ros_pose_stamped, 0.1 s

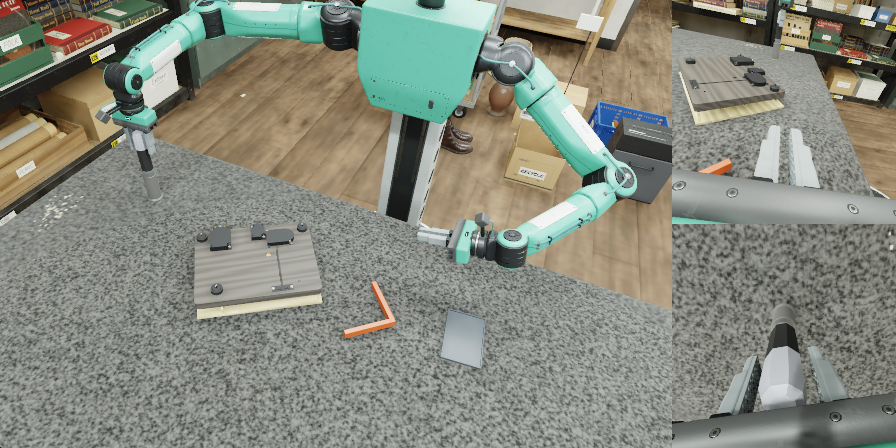R 540 -641 945, 0 1 -100, 9 -100 -1, 48. L 492 181 928, 0 -98 -22, -100 0 0, 9. Base. Camera 1359 272 1751, -67 -25 -69, -40 91 6
right_pose: {position: {x: 0.5396, y: -0.6414, z: 0.9454}, orientation: {x: -0.999, y: -0.043, z: -0.002, w: 0.003}}
right_gripper: {position: 0.0483}
left_pose: {position: {x: 0.4922, y: 0.1809, z: 0.9283}, orientation: {x: 0.552, y: -0.552, z: 0.440, w: 0.444}}
left_gripper: {position: 0.0092}
base: {forward: 0.0000, left: 0.0000, turn_left: 0.000}

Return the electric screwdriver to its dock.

right_pose: {position: {x: 0.5401, y: -0.6412, z: 0.9775}, orientation: {x: -0.999, y: -0.043, z: -0.002, w: 0.003}}
left_pose: {position: {x: 0.4919, y: 0.1810, z: 0.9285}, orientation: {x: 0.552, y: -0.552, z: 0.440, w: 0.444}}
left_gripper: {position: 0.0096}
base: {forward: 0.0000, left: 0.0001, turn_left: 0.000}
